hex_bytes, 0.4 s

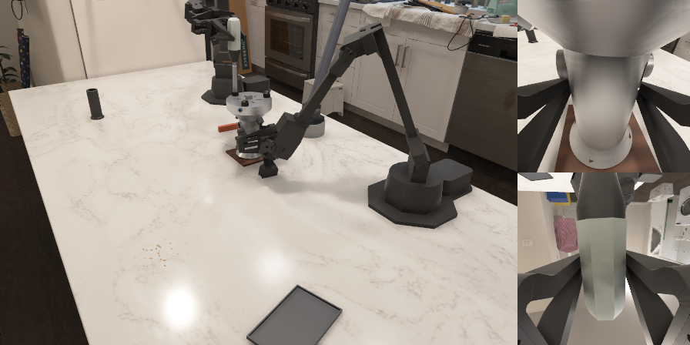R -59 218 1124, 68 21 -70, 72 2 70, 34. L -27 483 1095, -41 14 90, 91 1 41, 60. Camera 565, 0 49 87, 100 0 0

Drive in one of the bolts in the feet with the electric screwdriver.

8048017FF8008008008B7800800800800800800257
